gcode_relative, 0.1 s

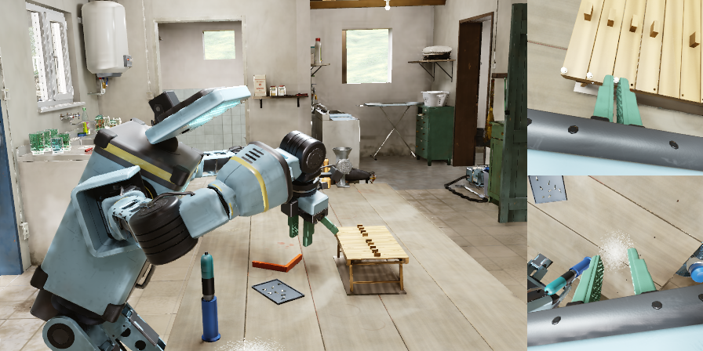R 476 -337 1064, -1 33 -94, 65 -71 -26, 32. L 626 248 886, 69 0 -72, 0 -100 0, 6. Base. Camera 412 -1387 1416, -1 98 -20, 100 1 -3

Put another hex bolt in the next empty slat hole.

T2 G91 G1 X0.0 Y0.0 Z0.0 A0.0 B0.0 C0.0 S21.2
